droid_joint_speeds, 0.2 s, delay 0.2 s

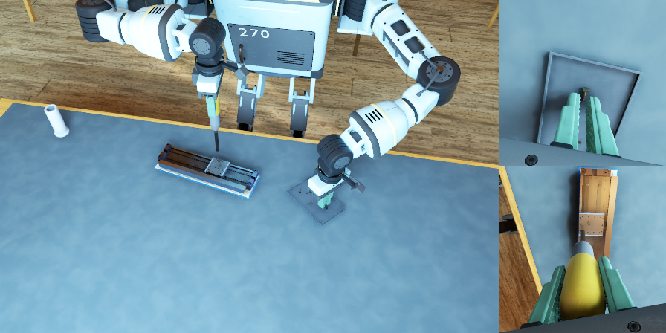R joints 123 32 -88 115 -81 93 -11, 419 -104 253, 0 -1 -100, 100 8 0, 34. L joints 103 41 -103 94 -101 71 104, 506 225 23, 0 0 -100, 73 -68 0, 9. Torso joints 425. Base. Camera 1236 161 1013, -63 -13 -76, -19 98 -1

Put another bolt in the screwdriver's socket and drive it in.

[0.00, 0.00, 0.00, -0.01, 0.00, 0.00, 0.00, 1.00, -0.02, -0.01, -0.01, -0.01, -0.05, -0.04, 0.02, 0.91, 0.000, 0.000, 0.000, 0.00]
